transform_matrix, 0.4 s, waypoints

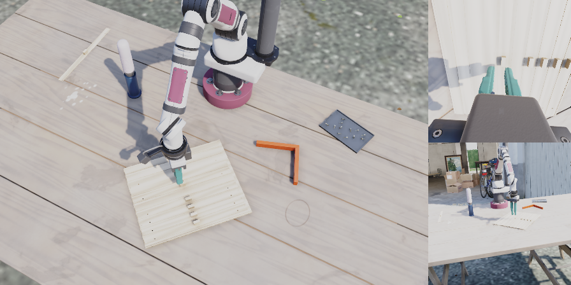R 398 39 55, 1 0 -100, 71 70 1, 16. Camera 862 392 1091, -49 -25 -83, -46 89 0
matrix: -0.704 0.710 0.007 0.398 0.710 0.704 0.005 0.039 -0.002 0.008 -1.000 0.055; gripper: 0.016

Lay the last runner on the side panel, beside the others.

matrix: -0.302 0.953 0.003 0.399 0.953 0.302 0.002 -0.087 0.000 0.004 -1.000 0.071
